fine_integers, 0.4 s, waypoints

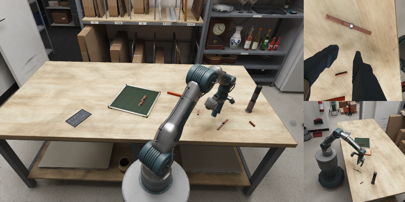R 455 -381 66, -14 13 -98, -74 64 19, 40. Base. Camera -472 14 926, 77 2 -63, 3 -100 1
45484,-38075,6568,12651,-27810,-2697,3957,0,0,0

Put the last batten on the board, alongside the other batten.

43871,-42403,5532,12001,-28072,-2594,3957,0,2,0
